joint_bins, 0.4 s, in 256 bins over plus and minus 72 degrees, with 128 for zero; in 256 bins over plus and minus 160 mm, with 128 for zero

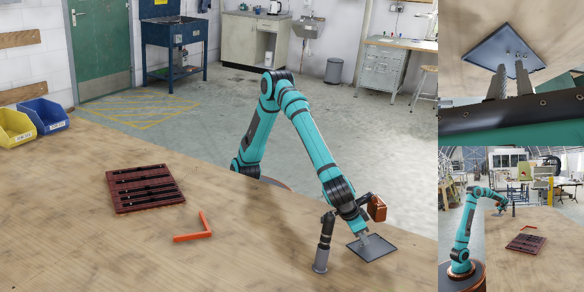R joints -49 21 94 37 61 -95, 501 686 36, -32 44 -84, -80 -60 -1, 16. Base. Camera 1671 808 858, -77 -47 -43, -54 84 5

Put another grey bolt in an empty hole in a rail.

129 129 130 129 127 127 35 128 128 128
